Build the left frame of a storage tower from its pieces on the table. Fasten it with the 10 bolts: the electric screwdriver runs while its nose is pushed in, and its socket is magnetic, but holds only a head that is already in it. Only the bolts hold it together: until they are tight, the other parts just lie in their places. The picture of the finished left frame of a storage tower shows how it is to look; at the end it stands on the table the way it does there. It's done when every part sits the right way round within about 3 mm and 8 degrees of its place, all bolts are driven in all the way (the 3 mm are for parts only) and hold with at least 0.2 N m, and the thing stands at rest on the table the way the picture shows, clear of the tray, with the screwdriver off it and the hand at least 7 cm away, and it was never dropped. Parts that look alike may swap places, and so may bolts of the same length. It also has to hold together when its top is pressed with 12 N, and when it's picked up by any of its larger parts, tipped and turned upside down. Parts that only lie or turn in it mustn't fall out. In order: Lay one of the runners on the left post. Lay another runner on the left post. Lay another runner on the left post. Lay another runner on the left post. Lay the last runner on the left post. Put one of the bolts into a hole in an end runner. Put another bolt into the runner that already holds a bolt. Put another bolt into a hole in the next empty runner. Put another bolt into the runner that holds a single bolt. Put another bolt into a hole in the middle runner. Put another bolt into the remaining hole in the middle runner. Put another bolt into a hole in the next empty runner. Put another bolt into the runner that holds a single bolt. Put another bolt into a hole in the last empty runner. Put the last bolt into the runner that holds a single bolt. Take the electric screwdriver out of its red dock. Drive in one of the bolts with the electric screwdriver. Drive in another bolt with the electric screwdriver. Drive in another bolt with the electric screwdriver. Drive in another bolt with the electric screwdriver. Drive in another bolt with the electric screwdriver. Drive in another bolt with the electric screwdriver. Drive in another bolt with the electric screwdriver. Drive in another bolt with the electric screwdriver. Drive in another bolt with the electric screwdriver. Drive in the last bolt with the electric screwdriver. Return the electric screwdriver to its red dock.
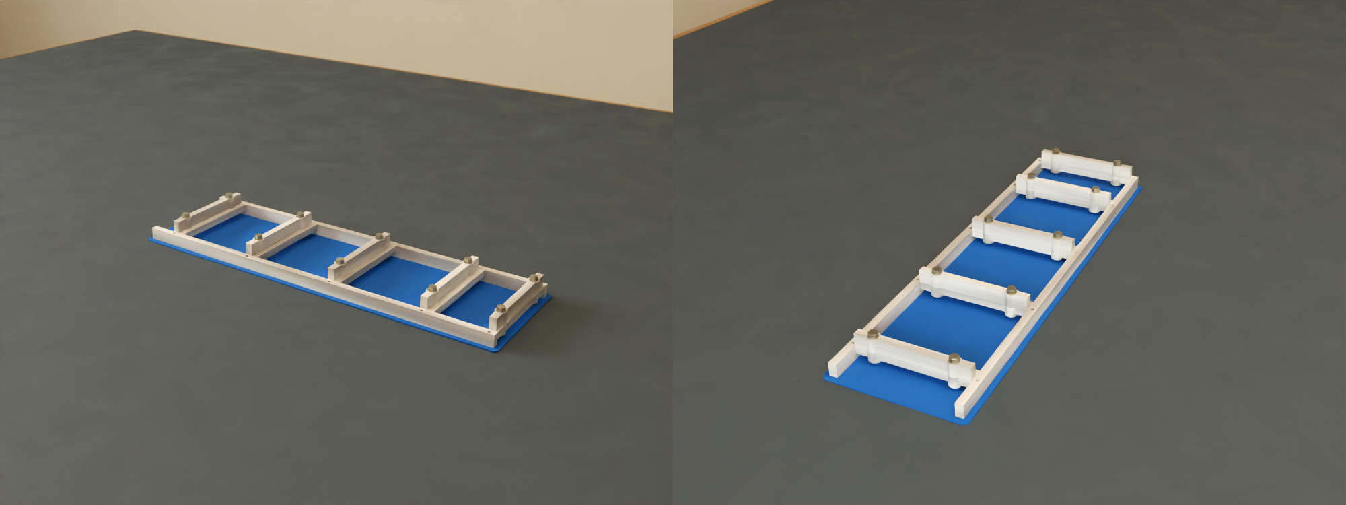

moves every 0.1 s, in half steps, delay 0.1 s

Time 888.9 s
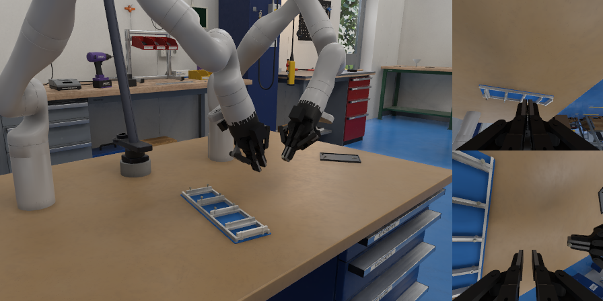C515 R523572482536588530565453560014e435451447 L544571499455579459568501427002e564448582

R510490507488452472500
R510488510486452471500
R512490508484452471500
R513488507484452471500
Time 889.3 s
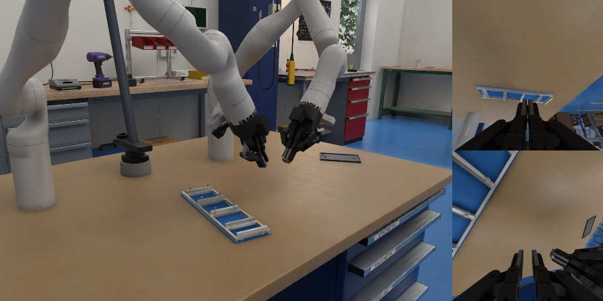C515 R525570484541584535528452583014e433455438 L545571498455579458567499426002e566450582

R512488508485454469500
R511490505485454469500
R512490508482454469500
R510490507481456468500
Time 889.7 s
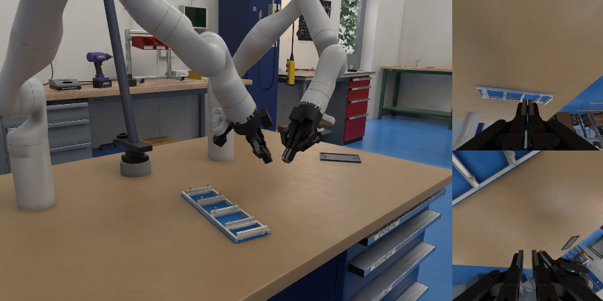C515 R528567485546579540487461591014e431459429 L544571498455579458567499426002e566450582

R510488510481456468500
R512492508482460469500
R513494510484462471500
R513500512485468475500
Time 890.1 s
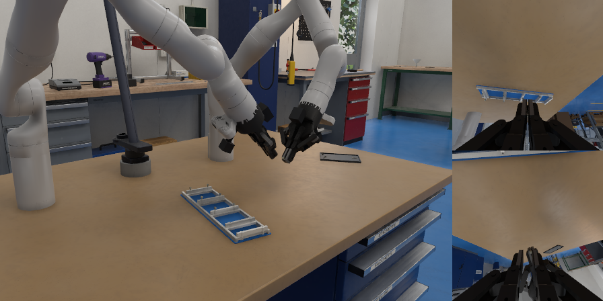C515 R531565486551574544452482586014e430465422 L544571498455579458567499426002e566450582

R516506512488474478500
R515512517491480483500
R515516514493486487500
R515514517496492493500
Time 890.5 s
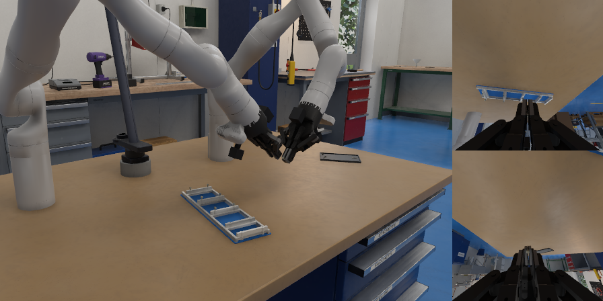C515 R534567489553570547436498576014e432471417 L544571498455579458567499426002e566450582

R515516514
R512512508499500499500
R507510507
R504506504
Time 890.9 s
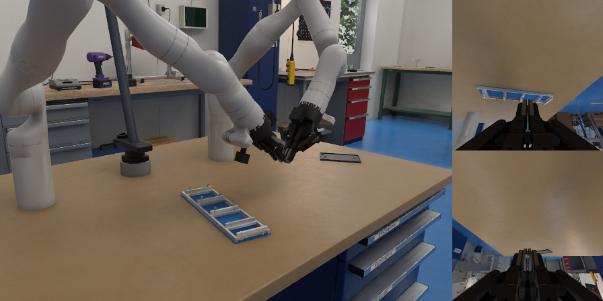C515 R537570491553570547433500575014e436474419 L545571498455579458567499426002e566450582

hold
hold
hold
hold
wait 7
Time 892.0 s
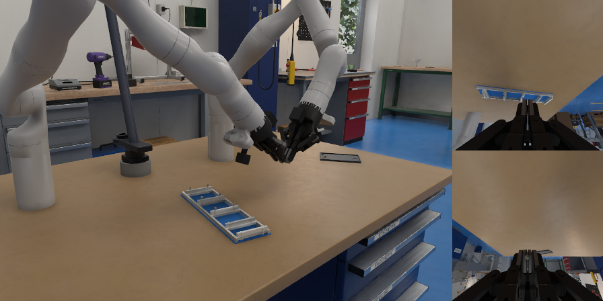C515 R537571492553570547434500575014e436474419 L545571498455579458567499426002e566450582

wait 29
R501500501
R504502504
R504502504
R504504504
R503504503
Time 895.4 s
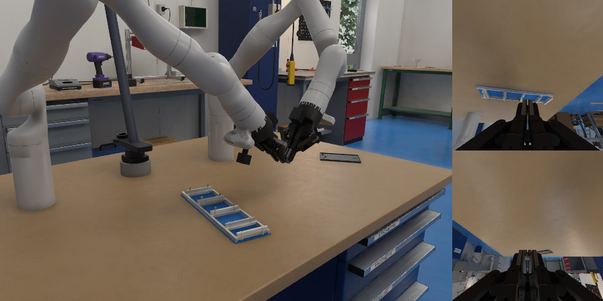C515 R538571492553570547434500575014e437474420 L544571498455579458567499426002e566450582

hold
R501502501
R501500501500500500486
hold
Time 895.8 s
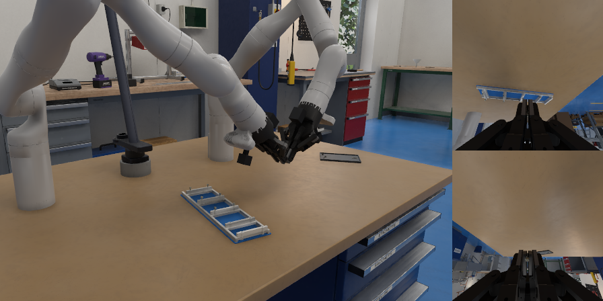C515 R538572493553570547434500575014e438475420 L545571498455579458567499426002e566450582

hold
hold
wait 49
L500502500500500500514
L500502500500500500504
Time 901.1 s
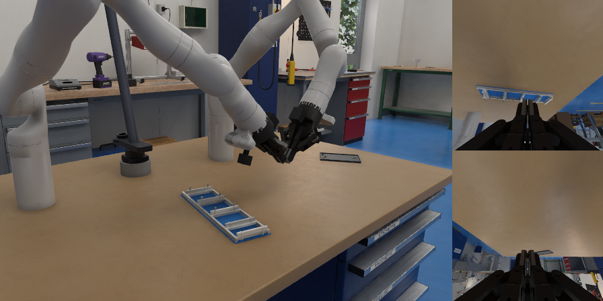C515 R538572493553570547434500575006e438475420 L544571498455579458567499426002e566450582

hold
L500500500
R500500497 L500498500
R499498499 L503494503
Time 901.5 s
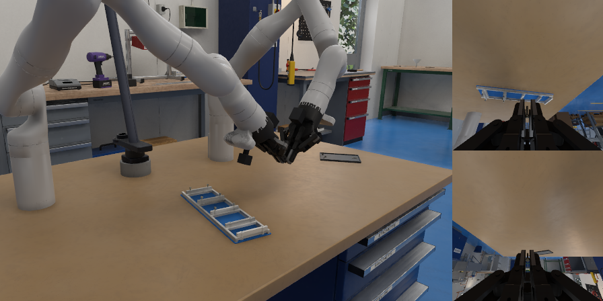C515 R538571493553570547434500575006e438475420 L545571498455579458567499426010e566450582

R496496496 L509488508500502500503
R493492493 L515486514500502497500
R490492488496496499500 L522488523501504496500
R487494485490490496500 L534492534501506493500
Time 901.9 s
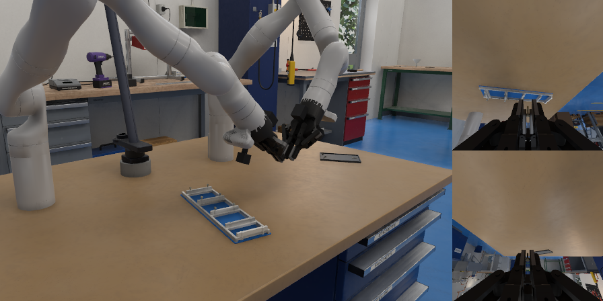C515 R537570492553570547433501575006e437474419 L547569500455579458566498425013e565449583

R484496479484484496500 L547494547501510490500
R481496474480480495500 L553498558500514489500
R481498471474472492500 L562504569501516487500
R479504470470466491500 L569512576504518484500
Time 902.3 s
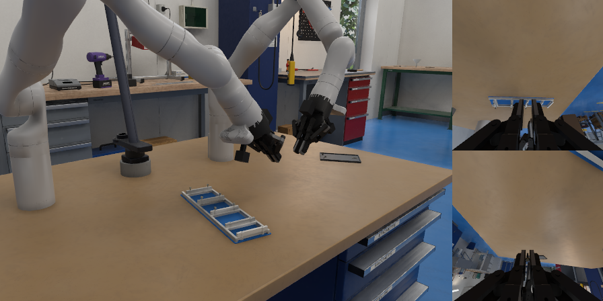C515 R533569487550574544425513564006e433472418 L557568511458583462560493420013e563447589

R479508467466462493500 L570516580504520481500
R478510468466458493500 L572520581504520481500e502502524
R476510470466456493500 L573520580505520483500
R478512465467456494500 L572520578504520484500
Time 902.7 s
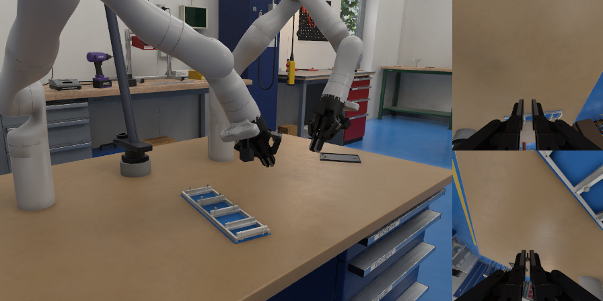C515 R529571479543581539411531534006e431472416 L572571528465588469546488412013e563447596

R478512468467456497500 L570520580504522484500
R478514468467454497500 L569520581507522484500
R479512470470452497500 L569518581507522484500
R478512468472452498500 L570518583507522484500
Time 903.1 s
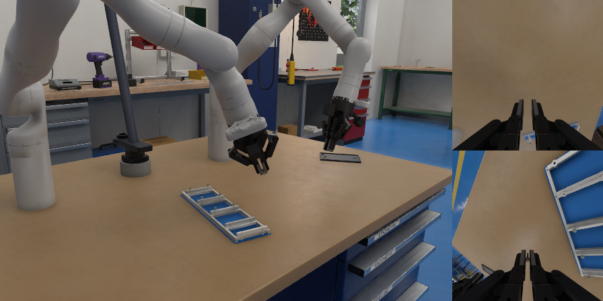C515 R524573472535588532408538495006e431473415 L587575545471593477530486406013e565449602

R478510468473452499500 L569518581507522484500
R478510468472450501500 L572518578507522484500
R476512467473450502500 L572518578508522486500e515514514
R476512470476450502500 L570516580508522486500
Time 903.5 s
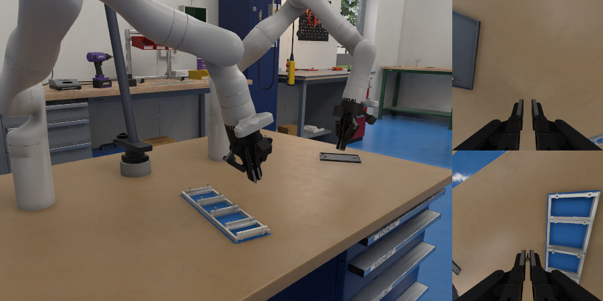C515 R520575465525594524418533454006e432475414 L602579562478596485513487402013e568452608

R476510467477450504500 L572514578508522486500
R476510467477448504500e511516497 L572518581510522487500
R479510467479448505500 L569518576508522488500
R476512464479448508500 L564520569508520488500e521530528
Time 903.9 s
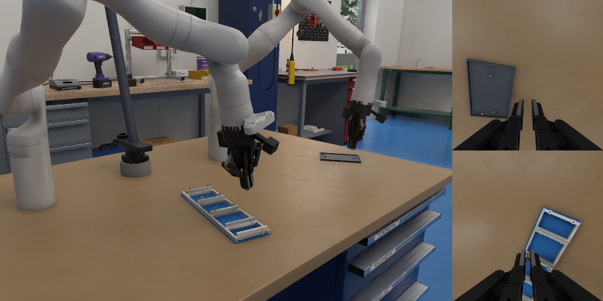C515 R516577459517597517437524426006e433478413 L615582577485599492497492400013e571456612

R478512465482448508500 L554524559508516491500
R479510467483450509500 L541526547507514493500e521530528
R481512471486456509500 L531526534505510494500e517530532
R482518478489462509500 L520526522503506497500
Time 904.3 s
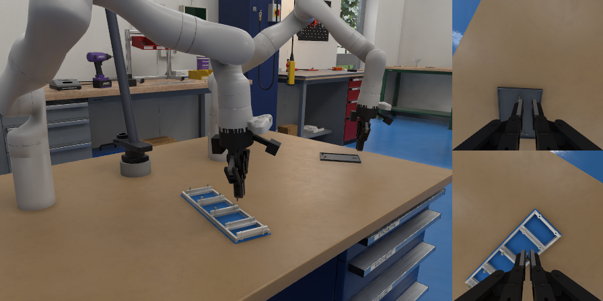C515 R510579451505600507474508404006e435481412 L628588592491600500483498401013e576463618

R487522482490470507500 L512520511503504497500
R491522486493476504500 L504516507
R493522490496484504500 L500512500
R494522495
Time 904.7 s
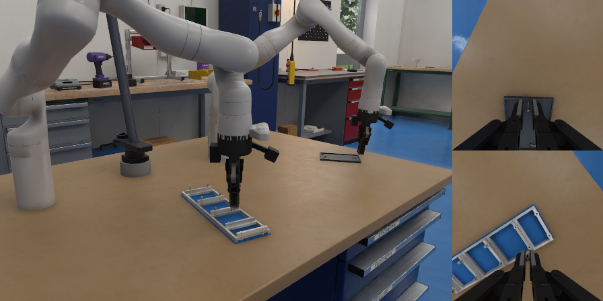C515 R508584448500600502494502400006e438484413 L630592594492600501481500402013e578467621

R497518497497498500500
R499514499 L499500499
R501508501
L500500500
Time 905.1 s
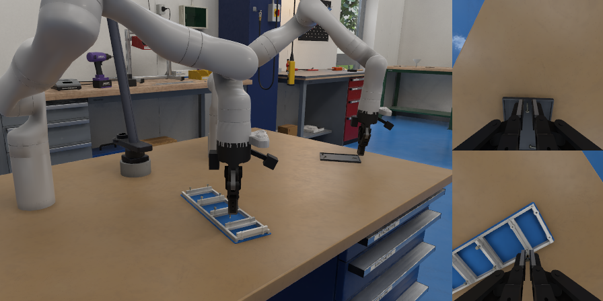C515 R507587447499600501497501400006e438486412 L630593594492600501481500402013e579467621

hold
hold
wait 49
R500506500
R500510500
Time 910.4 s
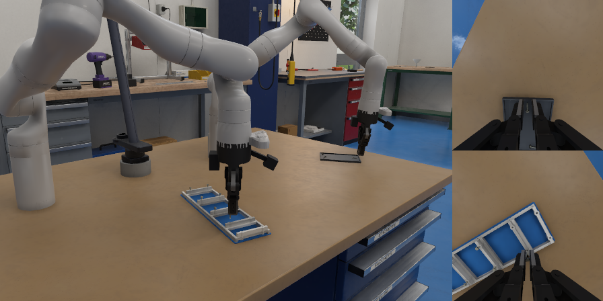C515 R507587447499600501496501400006e439486412 L630593594492600501481500402013e579467621

R500512500
R501510501
R501508501
R499506501
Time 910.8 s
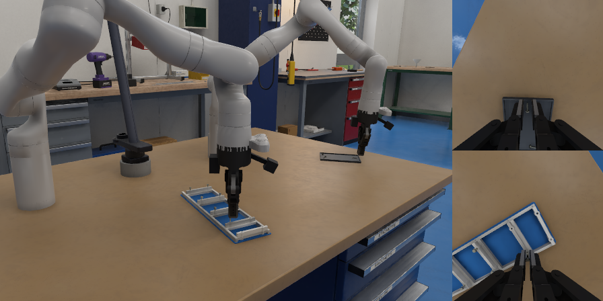C515 R507590447499600501496501400006e439487412 L630593594492600501481500402013e579467621

R500506500
hold
R500502500503500500500
R500500500
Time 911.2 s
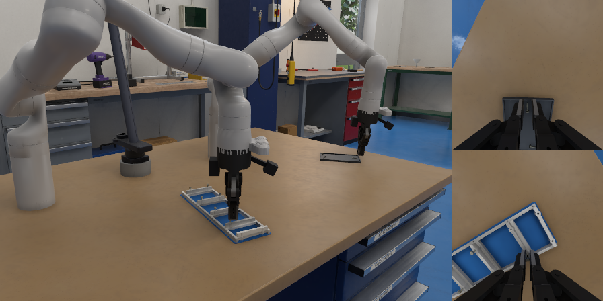C515 R507591447499600501496501400006e440488412 L630593594492600501481500402013e579467621

R500500500500500500500
R500500500
hold
hold
